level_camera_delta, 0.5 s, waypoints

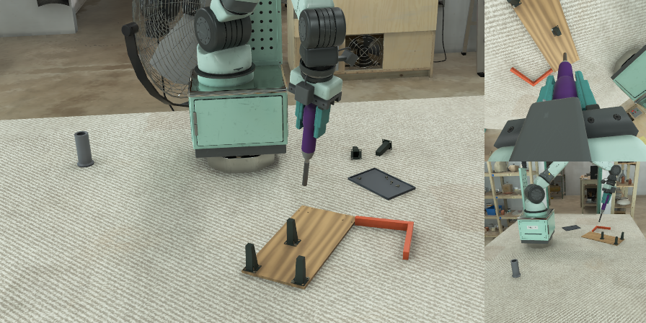R 116 552 1340, -7 97 24, -74 -21 64, 35. Camera 840, -2 42 91, 100 4 0

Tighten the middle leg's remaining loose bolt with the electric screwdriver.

R444564534474509492490
